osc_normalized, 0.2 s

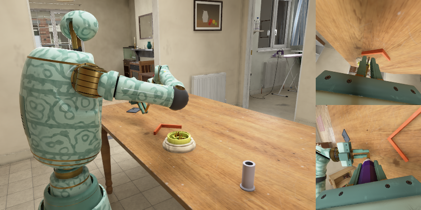R 480 55 183, 1 64 -76, 20 -75 -63, 32. L 481 144 91, 0 -72 -70, 100 0 0, 13. Base. Camera -106 -1048 486, 48 84 -26, 86 -50 -4

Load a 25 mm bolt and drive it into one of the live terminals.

[0.000, 0.000, 0.000, 0.000, 0.000, 0.000, 0.59, -0.003, 0.010, 0.010, 0.000, 0.000, 0.000, 0.66, 0.000, 0.000, 0.000]
